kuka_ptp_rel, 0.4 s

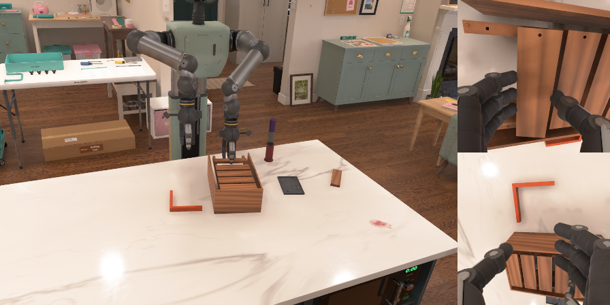R joints 107 28 -115 70 -71 10 -34, 699 -254 1014, 21 -4 -98, -95 24 -21, 52, tips 0 -36 145, 23 33 146, 0 34 147, -23 33 147. L joints 97 -5 -125 63 -54 11 -31, 649 -40 884, 20 -5 -98, 95 -24 21, 39, tips 0 29 144, 23 -27 146, 0 -27 146, -23 -27 146. Torso joints 761. Base. Camera 2082 -689 1729, -81 36 -46, 38 92 5

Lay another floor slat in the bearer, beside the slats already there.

R: GRIP(52.2)
L: PTP_REL {A1 0.11, A2 0.12, A3 -0.04, A4 0.07, A5 0.03, A6 0.13, A7 -0.30}
L: GRIP(24.2)
L: SET_middle({middle_x 0.0, middle_y 1.6, middle_z -0.9})
